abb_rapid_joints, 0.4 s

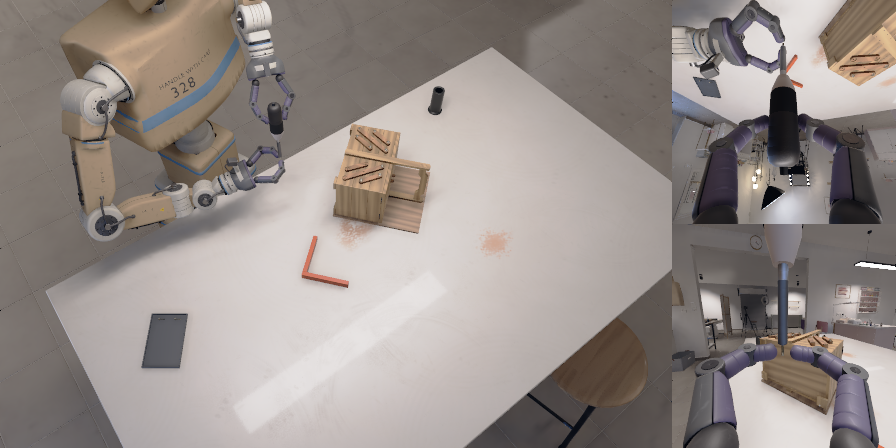R joints 15 35 -69 108 21 15 120, 364 -18 967, 57 79 22, 82 -58 -4, 13, tips 0 -15 130, 0 14 130. L joints 127 8 -88 119 -68 0 78, 358 -20 1124, 44 -39 -81, 65 76 -1, 28, tips 0 22 145, 0 -23 146. Torso joints 505. Base. Camera 996 -780 2135, -28 47 -84, 85 52 0
T_ROB_R: MoveAbsJ [14.9,35.3,-69.2,108.4,21.2,14.8,120.1], vmax, fine, tool0;
T_ROB_R: g_MoveTo 13.0;
T_ROB_R: Set_thumb [0.0,-15.4,130.1];
T_ROB_R: Set_index [0.0,14.2,130.5];
T_ROB_L: MoveAbsJ [127.5,8.3,-87.5,118.9,-68.0,-0.4,78.0], vmax, fine, tool0;
T_ROB_L: g_MoveTo 28.0;
T_ROB_L: Set_thumb [0.0,22.0,145.2];
T_ROB_L: Set_index [0.0,-22.6,146.1];
Set_torso [504.7];
Set_base [0.0,0.0,0.0];

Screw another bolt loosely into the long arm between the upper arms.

T_ROB_R: MoveAbsJ [13.0,46.5,-67.4,114.1,19.2,13.8,124.3], vmax, fine, tool0;
T_ROB_R: g_MoveTo 2.2;
T_ROB_R: Set_thumb [0.0,-9.9,127.5];
T_ROB_R: Set_index [0.0,6.0,126.4];
T_ROB_L: MoveAbsJ [126.7,9.5,-88.1,117.6,-67.6,-0.3,75.4], vmax, fine, tool0;
T_ROB_L: g_MoveTo 12.9;
T_ROB_L: Set_thumb [0.0,-5.1,133.1];
T_ROB_L: Set_index [0.0,18.3,124.1];
Set_base [0.0,-0.1,0.0];
